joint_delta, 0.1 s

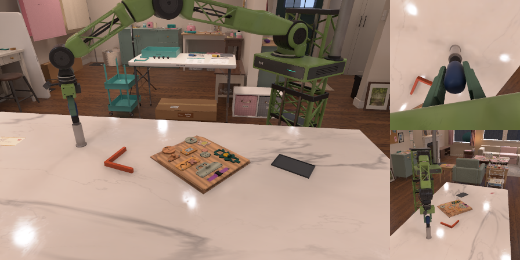R joints 10 74 46 0 59 -2, 1149 -189 157, 3 -1 -100, -14 -99 0, 34. Torso joints 816. Base. Camera 1230 943 593, -47 -76 -45, -85 52 0

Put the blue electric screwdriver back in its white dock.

R500501500500500500518
